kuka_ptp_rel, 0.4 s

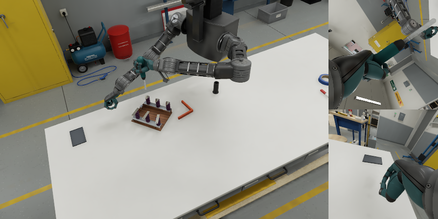R joints 40 16 -33 68 3 -63 70, 732 -218 114, 23 20 -95, 80 -60 6, 0, tips 18 38 106, 20 51 108, 7 44 67, -10 41 59. L joints 108 46 -103 106 -39 0 51, 629 13 533, 93 -36 -4, 36 93 3, 0, tips 36 -63 103, 20 -36 69, 5 -35 69, -9 -33 63. Torso joints 386. Base. Camera 1145 1028 1340, -40 -57 -71, -77 63 -8

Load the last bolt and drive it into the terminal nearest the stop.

R: PTP_REL {A1 1.33, A2 -1.97, A3 -0.80, A4 -2.11, A5 -0.04, A6 0.83, A7 -1.01}
L: PTP_REL {A1 0.04, A2 -0.03, A3 -0.07, A4 0.06, A5 0.02, A6 -0.10, A7 0.02}
SET_base({forward 0.0, left 1.3, turn_left -1.75})
